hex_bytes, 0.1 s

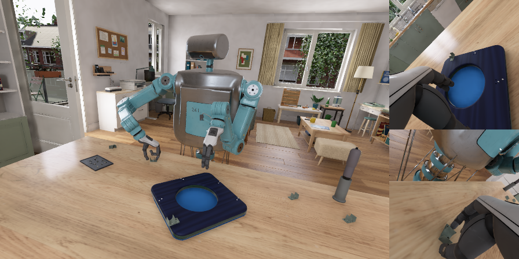R -200 477 938, 0 100 0, 99 0 14, 20, tips 15 23 124, 15 72 125, 7 43 75. L 83 364 742, 2 100 7, 31 -7 95, 96, tips 15 12 123, 21 -106 124, 4 -106 125. Base. Camera 497, 2 30 95, 100 -7 0

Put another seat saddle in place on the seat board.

800800800800800800E798017E080780081A801800800800800800800800800800000800800800800800800800800800800800800
